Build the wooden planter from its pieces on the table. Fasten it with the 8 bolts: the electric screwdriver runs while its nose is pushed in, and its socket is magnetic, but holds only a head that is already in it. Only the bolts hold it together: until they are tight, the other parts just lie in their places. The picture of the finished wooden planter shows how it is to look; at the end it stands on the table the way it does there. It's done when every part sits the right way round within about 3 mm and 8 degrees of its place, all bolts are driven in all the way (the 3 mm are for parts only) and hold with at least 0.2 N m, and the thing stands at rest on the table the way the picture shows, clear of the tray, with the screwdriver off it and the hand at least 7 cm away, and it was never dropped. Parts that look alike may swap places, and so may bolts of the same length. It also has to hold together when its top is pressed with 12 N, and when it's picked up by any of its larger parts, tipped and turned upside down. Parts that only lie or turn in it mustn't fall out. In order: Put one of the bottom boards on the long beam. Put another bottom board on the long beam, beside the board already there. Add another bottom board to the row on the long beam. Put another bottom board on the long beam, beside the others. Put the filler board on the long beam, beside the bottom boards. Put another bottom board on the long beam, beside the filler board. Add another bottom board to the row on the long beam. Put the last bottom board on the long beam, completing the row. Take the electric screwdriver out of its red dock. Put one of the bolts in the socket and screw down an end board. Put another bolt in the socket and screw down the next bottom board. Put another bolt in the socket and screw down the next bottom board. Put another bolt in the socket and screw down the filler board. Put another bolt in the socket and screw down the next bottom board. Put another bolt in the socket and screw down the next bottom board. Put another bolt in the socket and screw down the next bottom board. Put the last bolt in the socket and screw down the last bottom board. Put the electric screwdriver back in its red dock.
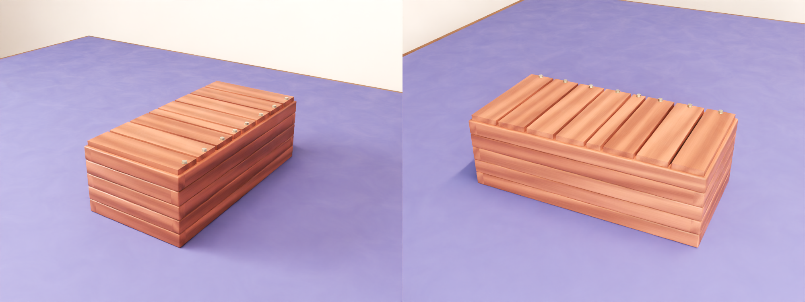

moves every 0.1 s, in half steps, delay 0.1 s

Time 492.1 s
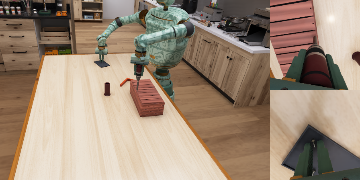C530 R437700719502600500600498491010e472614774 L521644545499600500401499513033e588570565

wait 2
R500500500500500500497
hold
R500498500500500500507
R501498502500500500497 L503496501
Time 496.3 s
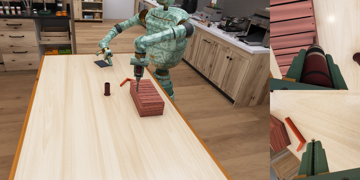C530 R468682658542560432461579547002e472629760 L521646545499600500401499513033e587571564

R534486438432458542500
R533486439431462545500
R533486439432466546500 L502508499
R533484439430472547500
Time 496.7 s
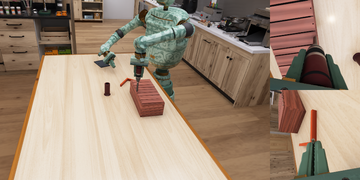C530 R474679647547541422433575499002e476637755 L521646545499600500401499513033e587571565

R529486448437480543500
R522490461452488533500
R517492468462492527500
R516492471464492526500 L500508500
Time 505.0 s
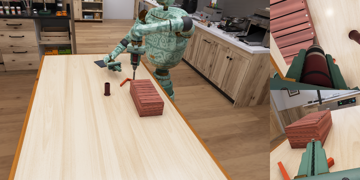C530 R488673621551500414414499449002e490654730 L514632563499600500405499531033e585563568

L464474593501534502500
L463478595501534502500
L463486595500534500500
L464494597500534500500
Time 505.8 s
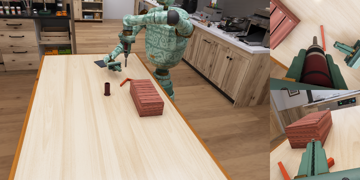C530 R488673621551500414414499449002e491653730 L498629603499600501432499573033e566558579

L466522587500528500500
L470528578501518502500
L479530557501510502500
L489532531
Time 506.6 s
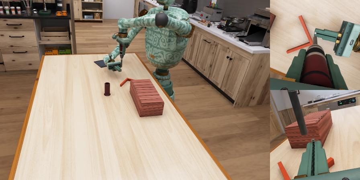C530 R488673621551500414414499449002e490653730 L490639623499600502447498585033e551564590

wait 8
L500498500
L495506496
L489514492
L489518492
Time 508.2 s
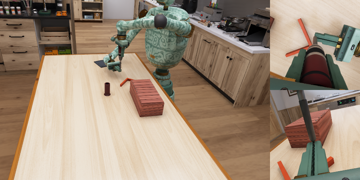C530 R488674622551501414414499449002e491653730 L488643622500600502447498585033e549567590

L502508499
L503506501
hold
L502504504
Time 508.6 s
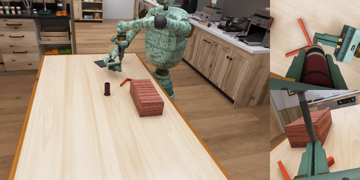C530 R488674621551501414414499449002e491653730 L488644621499600502447498584033e549568590

L500504504
L499504503
L498504501
L499506498
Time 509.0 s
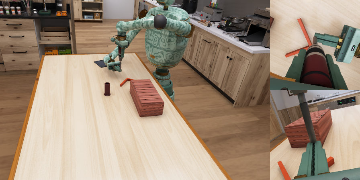C530 R488674622551501414414499449002e490653730 L488644622500600501447499585033e549568591

hold
hold
L502504499
hold
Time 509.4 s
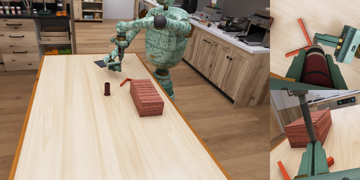C530 R488674621551501414414499449002e491653730 L488645622500600502446499584033e549568591

L502506499
hold
L501504502
hold
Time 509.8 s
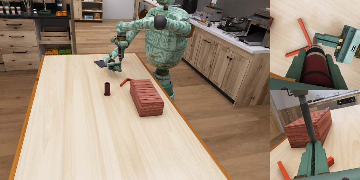C530 R488674621551501414414500449003e491653730 L488645621500600502446498584033e549568590

hold
L500502500
L500498500
hold
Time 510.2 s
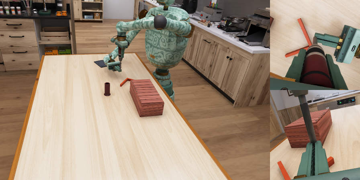C530 R488674621551501414414500449003e491653730 L488645622500600502446498584033e549568590

hold
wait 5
L500500500
hold
hold
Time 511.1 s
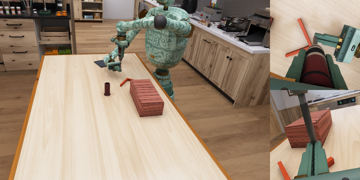C530 R488674621551501414414499449002e491653730 L488644622500600502447498585033e549568590

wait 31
R501496502498500501516
hold
R500498500
hold
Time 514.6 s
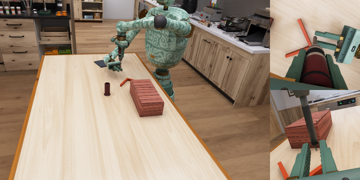C530 R488673621551500414414499449018e491653730 L488645621499600501447498585033e549568590

hold
L501490502
R500500504 L503482501
R495500521 L503468494
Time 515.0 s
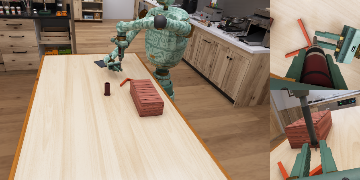C530 R488673621551500414414499449018e491653730 L488645621499600501447498585033e549568590

R491500541502500499500 L508458482500498500500
R500504566517500486500 L519462455500490500500
R513508582535502472503 L533474427500478500500
R522512579551504461500 L542486409500464500500e557486453
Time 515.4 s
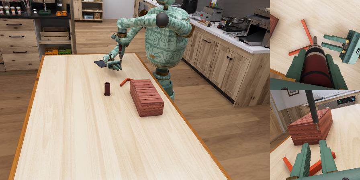C530 R487674629551503414414505449018e490653738 L489638617499600501444498583033e553564588

R527514570563508452497 L542492402500452500500
R525514562565512448500 L540496403499446498500
R525512562569518447500 L541496400499444498500
R520512562568522449500 L541494400499446498500
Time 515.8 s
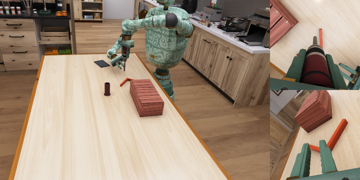C530 R492677646549525417423557471018e485644760 L499636594499600501418498557033e568562576

R516512562566526450500 L542494402500446500500
R507514562566530450500 L542494402498444501500
R496512564564534451503 L542494402497446499500
R485512565564540454500 L542494402499446498500
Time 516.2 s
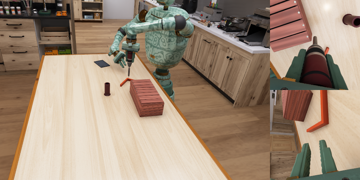C530 R495680657546544423444582514018e481635768 L507636576498600501403498524033e577563571

R477512563563544457497 L541494400500446500500
R469510556562546459500 L541496400500446500500
R462510551560550460497 L539498404498448501500
R454512550558554464500 L537500409497458499500
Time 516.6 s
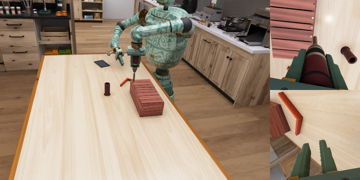C530 R489683672540565436489573567015e477621776 L517635552498600501402499479033e586566566

R451510547557558467500 L536504419499472498500
R448510542556560469500 L526514443500486500500
R445508537554562473500 L513524470498496501500
R442508536550566475500 L506518490
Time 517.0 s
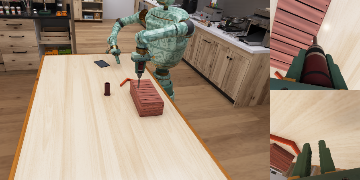C530 R479685680534578448532543585015e475616777 L523637538499600500407499462033e588569565

R439506535548570479503
R439506534548572483500
R442506532544572485500
R450504525535562490497
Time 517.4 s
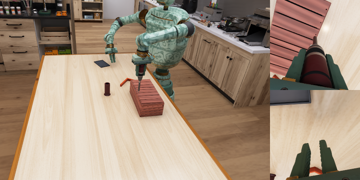C530 R465687689524591465580502560018e473614775 L523639537499600499407498462033e588570564

R462504518525546496500
R468502517521540497500
R473502517520538498500
R470502516518538499500 L500498500
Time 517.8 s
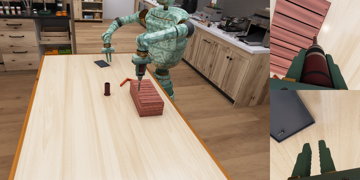C530 R457688693518595474594490531015e472614773 L523639537499600499407498462033e588570564

R470502516519540501500
R470502516519540501503
R470502516517538502500
R468502517515538503497
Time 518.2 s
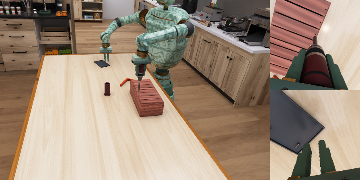C530 R450689697512598484599488497018e470615771 L523640537499600499407498462033e588570565

R467502518515540503500 L501496502
R467502518516540505500
R465502519515540506500
R453510526513538507500
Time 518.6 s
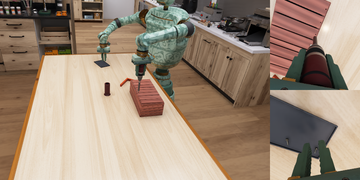C530 R443689701506600493594492468015e469616768 L523640537499600499407498462033e588570565

R439518531512534505500
R452528524506520503503
R474534512
R493524504501500502497
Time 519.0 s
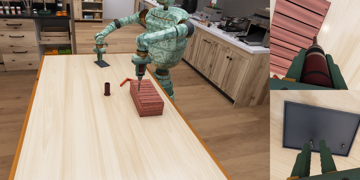C530 R433694707502600499586497449018e469618765 L523640537499600499407498462033e588570565

hold
hold
hold
hold
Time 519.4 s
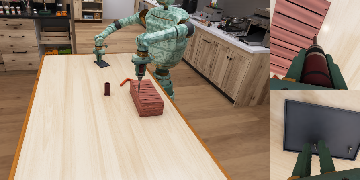C530 R432696707502600499586498449015e469619765 L523640537499600499407498462033e588570565

hold
R501500502500500500503
hold
R500498500500500500497
R500498500
hold
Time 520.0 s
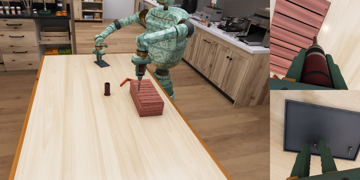C530 R432696707502600499586498449018e469619765 L523640537499600499407498462033e588570565

hold
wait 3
R503498501500500500503
hold
hold
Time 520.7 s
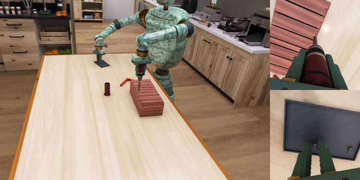C530 R433696707502600499586498449018e469619765 L523640537499600499407498462033e588570565

R500500500500500500497
hold
R500500500498500501497
L502498499
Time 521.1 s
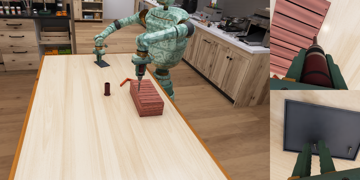C530 R432696707502600499586498449013e469619765 L523640537499600499407498462033e588570565

R501498502500500500500 L501500497
L500504496
L501506497
L502506499
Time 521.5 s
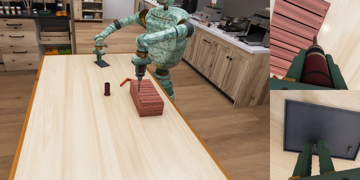C530 R432696707502600499586498449013e469619765 L523641536499600499407499462033e587571565

L503506501
L501506502
L501506502
L501506502
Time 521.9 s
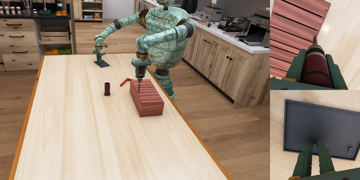C530 R432696707502600499586498449013e469619765 L523643536499600499407498462033e587572564

L501504502
hold
hold
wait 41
R501500502 L500500500
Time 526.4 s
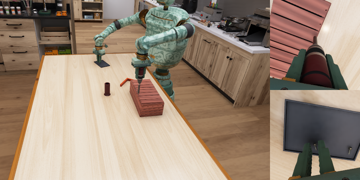C530 R432696707502600499586498449013e469619765 L523644536499600499407498462033e587572564

R503508505500502500500 L500504500
R504514507 L501508502
R503514505 L501508502
R501510502 L503508501
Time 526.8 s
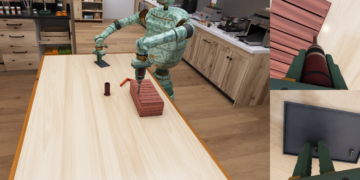C530 R433698708502600499586498449013e469619765 L523645536499600499407499462033e587573564

L500510500
L500510500
hold
L502506499
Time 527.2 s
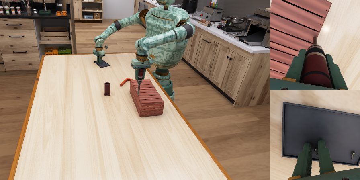C530 R433699708502600499586498448013e470620765 L523646536499600499407499462033e587574564

R500500500500500500497
hold
R502500499500500500497
L500506500
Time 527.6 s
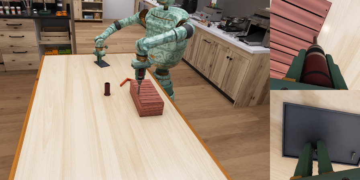C530 R433699708502600499586498448007e470620765 L523646536499600499407499462033e587574564

R500498500500500500497
hold
hold
hold
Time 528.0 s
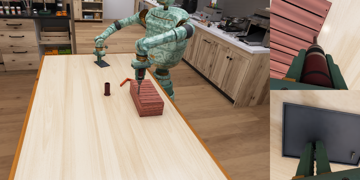C530 R433699708502600499586498448006e470620765 L523646536499600499407499462033e587574564

hold
R506500506
R512498514 L500506500
R512498514
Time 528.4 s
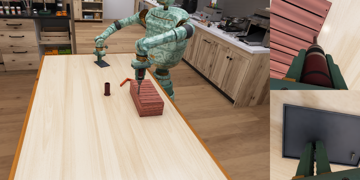C530 R434699709502600499586498448006e470620765 L523646536499600499407499462033e587574564

R506500506500500500507 L502506499
hold
hold
R496498493 L500506500
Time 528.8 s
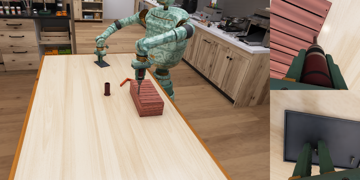C530 R435699710502600499586498448013e470619767 L523646536499600500407499462033e587574564

R491498484 L501506502
R488500482
R488502482
R493500488 L502506499
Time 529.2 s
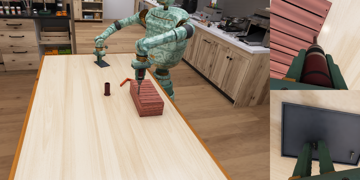C530 R433699707502600499586498448013e470620765 L523646536499600499407499462033e587574564

hold
L500506500
R500500500
hold
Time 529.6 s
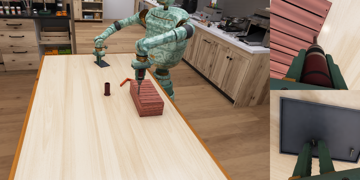C530 R432699706502600499586498448013e469621763 L523646536499600499407499462033e587574564

L502508499
hold
hold
hold
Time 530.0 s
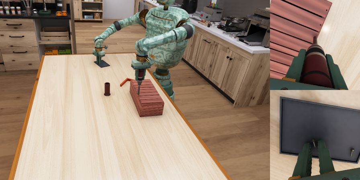C530 R432699706502600499586498448013e469621763 L523647536499600499407499462033e587574564

hold
hold
hold
L500508500
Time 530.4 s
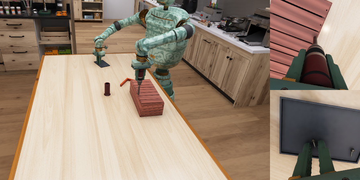C530 R432699706502600499586498448013e469621763 L523647536499600499407499462033e587574564

hold
hold
hold
hold
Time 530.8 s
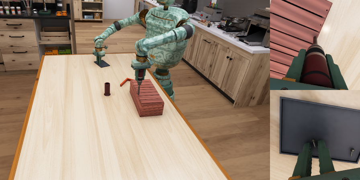C530 R432699706502600499586498448013e469621763 L523647536499600499408499461033e586574564

hold
L502508499
hold
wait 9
R499500498500500500497
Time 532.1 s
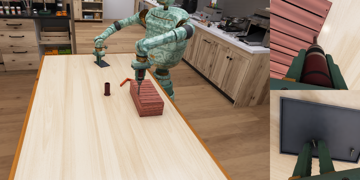C530 R432699706502600499586498448013e469621763 L523647536499600499407499462033e587574564

hold
R502498499500500500497
hold
R500500500500500500497
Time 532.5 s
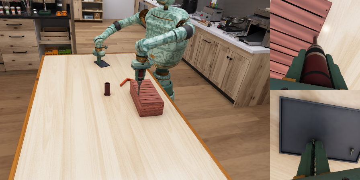C530 R432699706502600499586498448004e469621763 L523647536499600499407499462033e587574564

hold
hold
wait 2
R500500500500500500507
hold
